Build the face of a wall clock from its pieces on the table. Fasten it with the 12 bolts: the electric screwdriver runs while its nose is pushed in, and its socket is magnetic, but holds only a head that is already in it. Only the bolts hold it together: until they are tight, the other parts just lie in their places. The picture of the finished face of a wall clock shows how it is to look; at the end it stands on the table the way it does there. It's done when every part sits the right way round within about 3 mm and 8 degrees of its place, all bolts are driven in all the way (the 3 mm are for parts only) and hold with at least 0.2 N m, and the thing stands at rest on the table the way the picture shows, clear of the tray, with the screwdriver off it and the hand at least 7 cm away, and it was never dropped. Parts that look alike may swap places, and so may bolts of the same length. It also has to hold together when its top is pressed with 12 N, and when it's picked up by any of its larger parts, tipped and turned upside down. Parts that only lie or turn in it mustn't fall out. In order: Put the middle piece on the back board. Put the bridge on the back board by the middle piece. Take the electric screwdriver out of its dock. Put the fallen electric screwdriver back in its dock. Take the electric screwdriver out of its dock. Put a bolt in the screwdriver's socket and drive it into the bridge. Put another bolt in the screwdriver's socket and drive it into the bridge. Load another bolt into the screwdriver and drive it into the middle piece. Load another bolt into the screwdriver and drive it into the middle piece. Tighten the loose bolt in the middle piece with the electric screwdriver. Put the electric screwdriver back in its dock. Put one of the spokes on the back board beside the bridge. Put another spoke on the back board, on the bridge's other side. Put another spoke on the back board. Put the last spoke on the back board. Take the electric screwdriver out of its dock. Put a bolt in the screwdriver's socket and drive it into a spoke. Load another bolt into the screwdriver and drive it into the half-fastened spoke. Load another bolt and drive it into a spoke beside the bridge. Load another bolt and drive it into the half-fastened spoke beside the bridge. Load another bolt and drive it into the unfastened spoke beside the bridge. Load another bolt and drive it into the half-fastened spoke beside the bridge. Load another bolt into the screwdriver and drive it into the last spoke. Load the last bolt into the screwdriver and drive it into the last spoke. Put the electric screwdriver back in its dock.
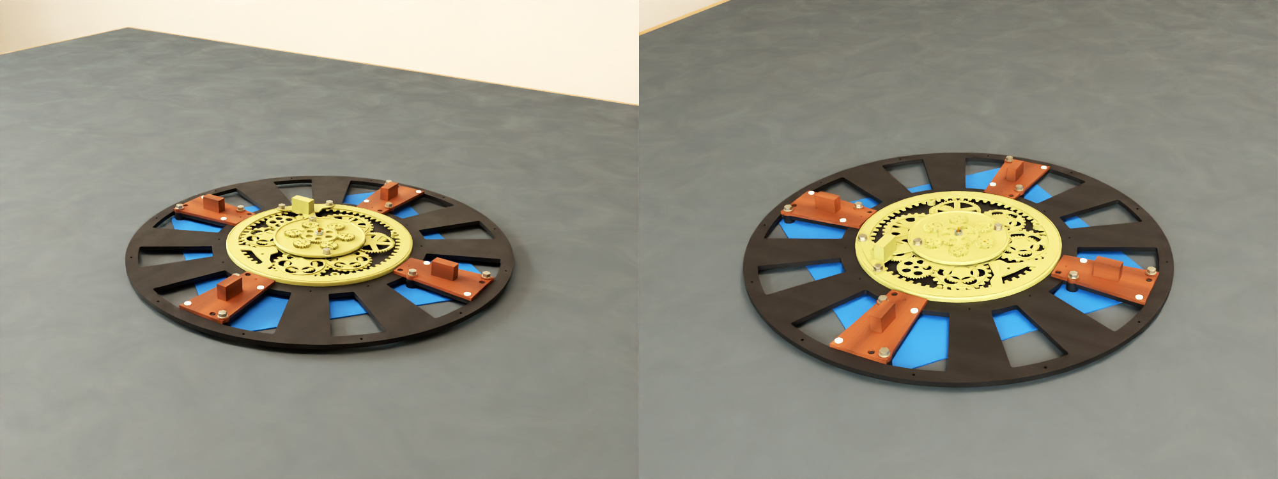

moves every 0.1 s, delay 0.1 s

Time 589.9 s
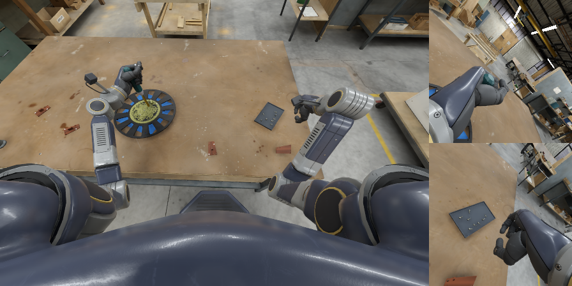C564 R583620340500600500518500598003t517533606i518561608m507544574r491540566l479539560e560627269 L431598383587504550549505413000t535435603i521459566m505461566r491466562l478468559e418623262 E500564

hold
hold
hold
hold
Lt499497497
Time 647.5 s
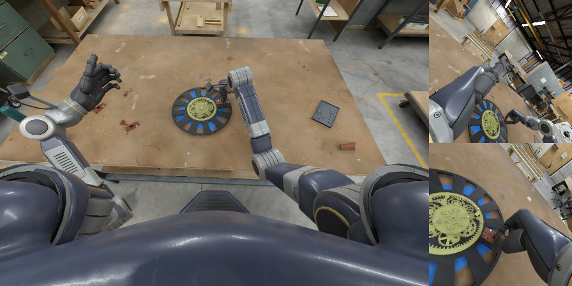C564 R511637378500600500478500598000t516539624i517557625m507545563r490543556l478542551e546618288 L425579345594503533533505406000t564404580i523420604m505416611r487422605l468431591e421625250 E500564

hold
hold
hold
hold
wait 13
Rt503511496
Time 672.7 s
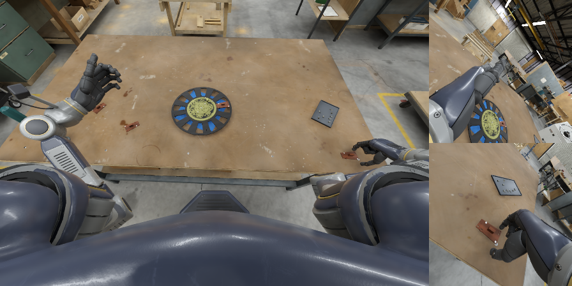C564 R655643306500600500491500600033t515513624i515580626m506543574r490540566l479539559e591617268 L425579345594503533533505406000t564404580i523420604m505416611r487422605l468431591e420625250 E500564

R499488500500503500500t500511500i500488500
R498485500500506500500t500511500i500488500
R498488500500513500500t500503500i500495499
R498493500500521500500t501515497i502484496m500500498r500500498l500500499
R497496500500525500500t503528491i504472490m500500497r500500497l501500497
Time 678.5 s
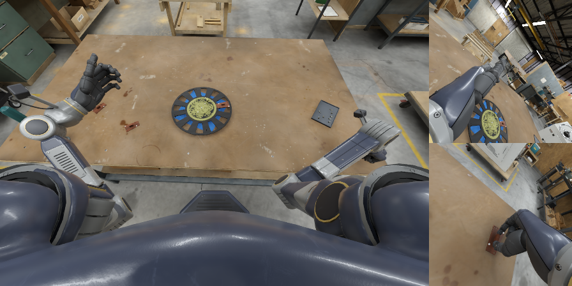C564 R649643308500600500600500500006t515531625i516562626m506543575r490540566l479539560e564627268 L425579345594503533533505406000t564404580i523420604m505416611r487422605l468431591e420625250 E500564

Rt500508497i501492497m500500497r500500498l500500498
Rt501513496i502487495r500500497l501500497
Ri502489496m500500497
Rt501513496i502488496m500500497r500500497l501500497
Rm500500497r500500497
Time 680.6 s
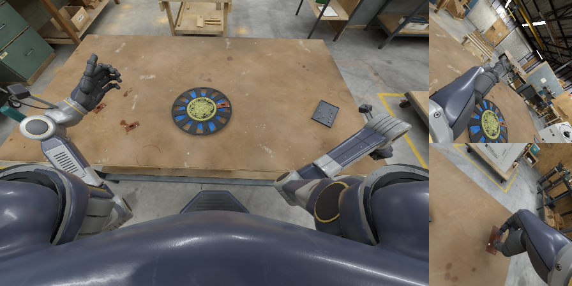C564 R647636308500600500600500502005t515532624i516560625m506545563r490543556l478542551e566625270 L425579345594503533533505406000t564404580i523420604m505416611r487422605l468431591e420625250 E500564

R461495526500486501500
R458500528500484501500
R458500528500484500500
R459499528500484500500
R459499528501484501500
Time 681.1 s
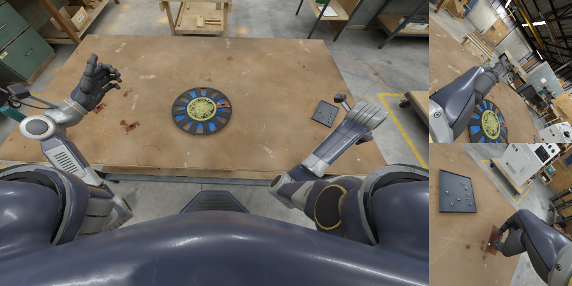C564 R625632324501600500595499530005t515532624i516560625m506545563r490543556l478542551e560627267 L425579345594503533533505406000t564404580i523420604m505416611r487422605l468431591e420625250 E500564

R459499528501484501500
R458500528500484500500
R458499528500484500500
R459499528500484501500
R459500528500484501500
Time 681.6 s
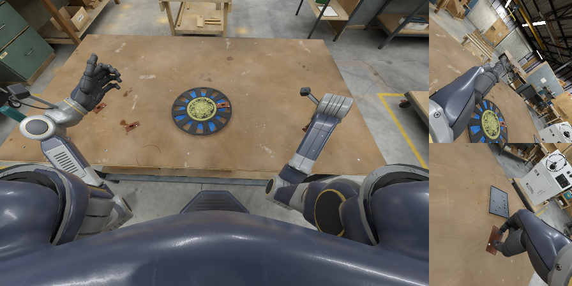C564 R605632338501600500583499555005t515533624i516560625m506545563r490543556l478542551e557628267 L425579345594503533533505406000t564404580i523420604m505416611r487422605l468431591e420625250 E500564

R458500528501484500500
R458499528501484500500
R458499528500484501500
R459500528500484501500
R459499528501484500500
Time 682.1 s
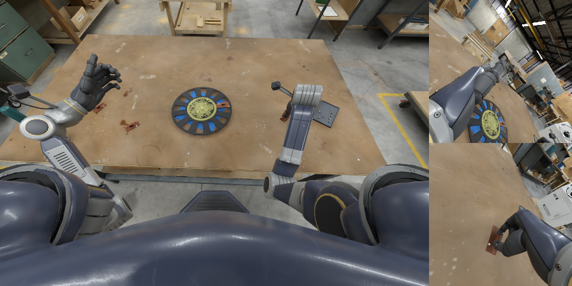C564 R582632354500600500563500578005t515533624i516560625m506545563r490543556l478542551e556626271 L425579345594503533533505406000t564404580i523420604m505416611r487422605l468431591e420625250 E500564

R460499528501484500500
R459499528500484500500
R459499528500484500500
R458500527501484501500
R459500527501484501500
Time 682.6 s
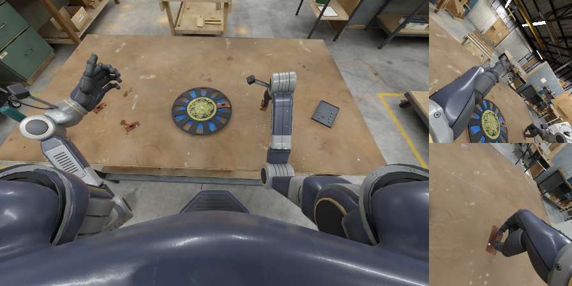C564 R557632371501600500534500594005t515533624i516560625m506545563r490543556l478542551e553622282 L425579345594503533533505406000t564404580i523420604m505416611r487422605l468431591e420625250 E500564

R459499526501484500500
R459499527501484500500
R459499528500484501500
R459498528500484501500
R460498527501485500500
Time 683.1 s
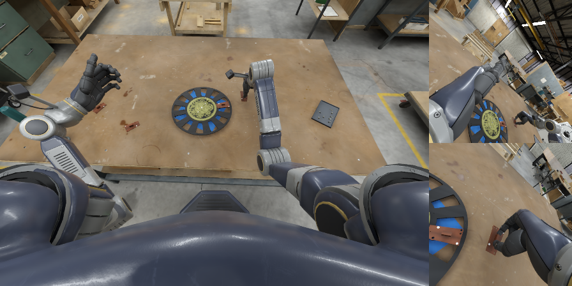C564 R536632385500600499507500600005t515533624i516560625m506545563r490543556l478542551e550616292 L425579345594503533533505406000t564404580i523420604m505416611r487422605l468431591e421625250 E500564

R461499526501485500500
R466499523501487501500
R476499517501490501500
R486499509501494501500
R495499503
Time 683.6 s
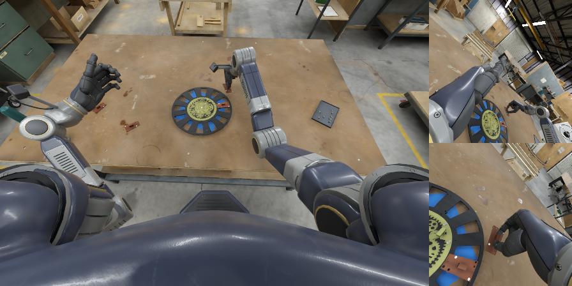C564 R516632399501600500481501598005t515533624i516560625m506545563r490543556l478542551e544605303 L426579345594503533533505406000t564404580i523420604m505416611r487422605l468431591e421625249 E500564

hold
hold
hold
B500501500
B500508500
B499521500
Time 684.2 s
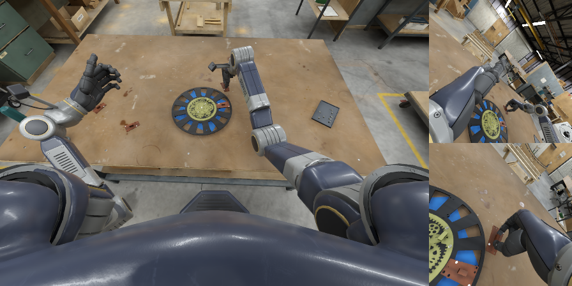C564 R515632400500600500479500598005t515533624i516560625m506545563r490543556l478542551e544604303 L425579345594503533533505406000t564404580i523420604m505416611r487422605l468431591e421625249 E500564

B498536500
B498547500
B498552500
B498552500
B498546500
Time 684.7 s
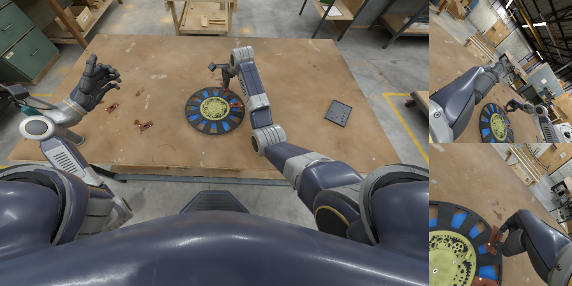C564 R515632400500600500479500598005t515533624i516560625m506545563r490543556l478542551e542604303 L425580345594502533533505406000t564404580i523420604m505416611r487422605l468431591e418625249 E500564

R504500499500500500500 B499535500
B499522500
hold
hold
hold
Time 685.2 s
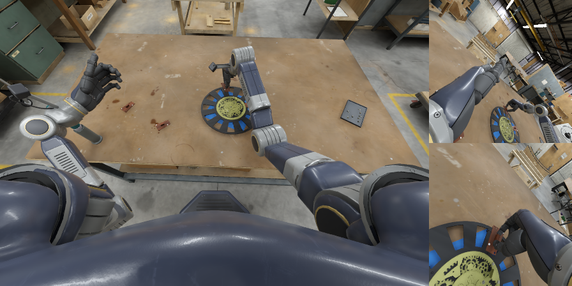C564 R516632400500600500479500598005t515533624i516560625m506545563r490543556l478542551e545604303 L426579345594503533533505406000t564404580i523420604m505416611r487422605l468431591e422625249 E500564

hold
Rt501512496
R498498499
hold
hold
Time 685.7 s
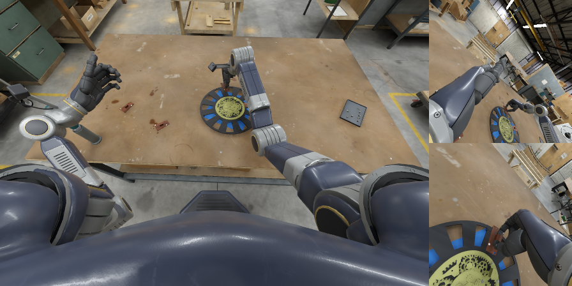C564 R515632400500600500479500598005t515533624i516560625m506545563r490543556l478542551e544604303 L426579345594503533533505406000t564404580i523420604m505416611r487422605l468431591e421625249 E500564

hold
hold
hold
R500501499
R499504500
R499510500
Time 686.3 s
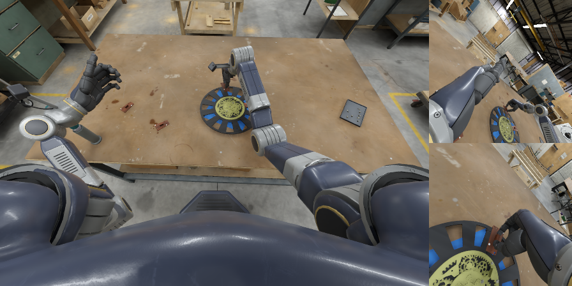C564 R515632400500600500479500598005t515533624i516560625m506545563r490543556l478542551e544604303 L425579345594503533533505406000t564404580i523420604m505416611r487422605l468431591e421625249 E500564

R500514500
R500513499
R500508499501499500500
R501504499
R501501499
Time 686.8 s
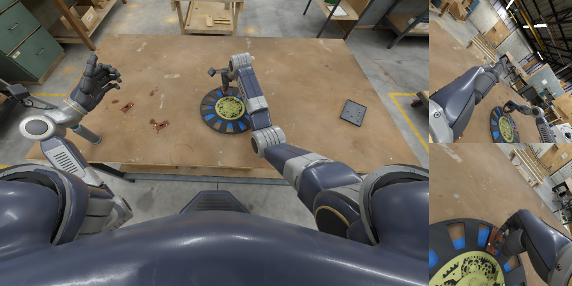C564 R514638400500600501478500598005t515533624i516560625m506545563r490543556l478542551e544605302 L425579345594503533533505406000t564404580i523420604m505416611r487422605l468431591e421625249 E500564

hold
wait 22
R501500499
R501501499500501500500
R501503499501501500500
R501504499501501501500
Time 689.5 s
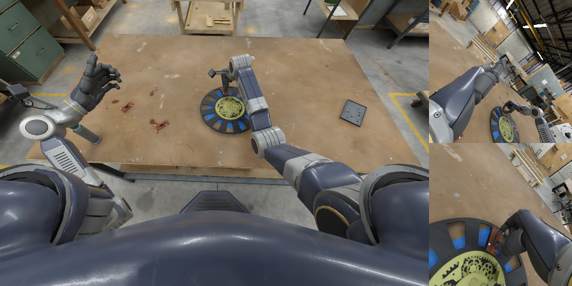C564 R514639400500600501479499598005t515533624i516560625m506545563r490543556l478542551e544605302 L425579345594503533533505406000t564404580i523420604m505416611r487422605l468431591e421625249 E500564

R501505499501501501500
R501504499
R501503499
hold
R501500499
